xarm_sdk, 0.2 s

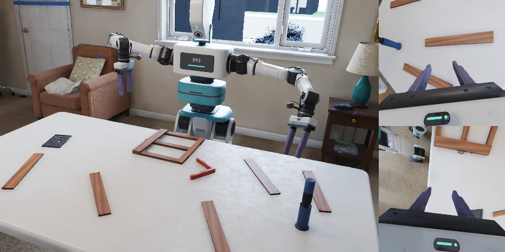R 391 -319 233, 0 0 -100, 100 0 0, 68. L 516 604 110, 47 -13 -87, -69 -68 -26, 70. Base. Camera 1937 678 767, -86 -34 -37, -38 92 3
right.set_servo_cartesian([390.9, -318.7, 232.9, 180.0, -0.1, 90.1])
right.set_gripper_position(451)
left.set_servo_cartesian([516.3, 603.6, 109.9, -163.2, -24.2, -52.3])
left.set_gripper_position(465)
base.move(0.0, 0.0, 0.0)

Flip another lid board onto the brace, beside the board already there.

right.set_servo_cartesian([391.2, -318.4, 232.6, 180.0, -0.1, 90.1])
left.set_servo_cartesian([510.6, 625.9, 100.2, -164.8, -28.8, -37.3])
base.move(0.0, 0.1, 0.0)
